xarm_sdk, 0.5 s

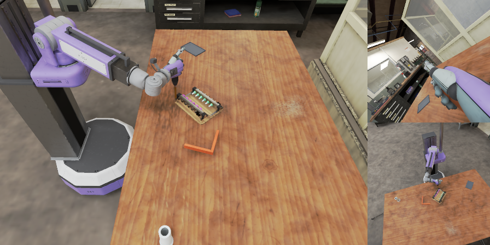R 584 -38 1008, -19 98 -9, 98 19 2, 0, tips 65 95 80, 22 31 63, 6 27 63, -11 29 68, -27 37 73. Base. Camera 653 -1021 1655, -1 66 -75, 100 2 0
arm.set_servo_cartesian([583.6, -38.0, 1007.8, 165.5, -84.5, 115.6])
arm.set_gripper_position(0)
arm.move_thumb(65.2, 94.7, 79.8)
arm.move_index(22.0, 30.7, 62.6)
arm.move_middle(5.6, 26.9, 63.2)
arm.move_ring(-10.7, 29.0, 67.7)
arm.move_little(-27.3, 36.9, 73.0)
base.move(0.0, 0.0, 0.0)

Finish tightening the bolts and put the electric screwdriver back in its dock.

arm.set_servo_cartesian([585.5, -35.8, 1000.9, 166.5, -84.2, 114.7])
arm.move_thumb(63.6, 96.0, 79.3)
arm.move_index(21.7, 32.0, 59.9)
arm.move_middle(5.4, 30.3, 55.1)
arm.move_ring(-11.5, 30.3, 61.5)
arm.move_little(-27.6, 36.0, 69.2)
base.move(0.0, 0.2, 0.0)
